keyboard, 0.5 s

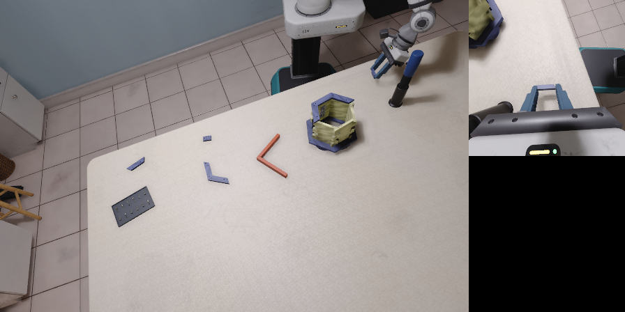R 409 877 856, -45 89 -5, -9 1 100, 35. Base. Camera 937, -15 85 51, 98 17 0

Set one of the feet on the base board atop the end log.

> a70 r54 s54 i1 e2 l28 x7
